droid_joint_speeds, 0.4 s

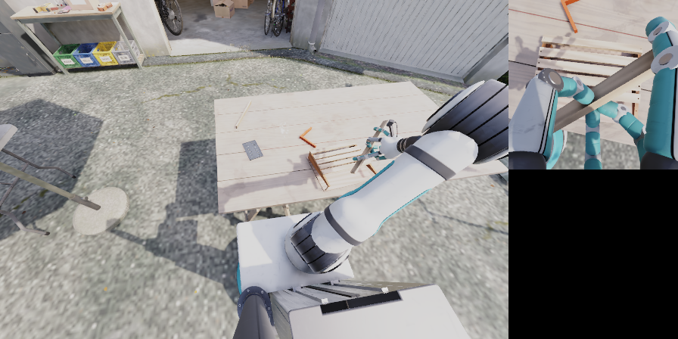R joints 64 31 103 53 48 30, 449 -448 1019, 61 12 -79, -49 -72 -49, 7, tips 0 -13 133, 89 -29 145, 7 8 133, -7 9 132, -89 -29 145. Torso joints 723. Base. Head -8 58. Camera 10 174 1655, 52 -7 -85, -14 -99 0

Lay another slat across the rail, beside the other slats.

[0.33, 0.65, -0.48, 0.45, 0.34, 0.43, 1.00, 0.000, 0.000, 0.000, 0.000, 0.000, 0.000, 0.000, 0.000, 0.000, 0.000, 0.000, 0.000, 0.000, 0.000, 0.000, 0.000, 0.000, 0.000, 0.000, 0.00, 0.00]
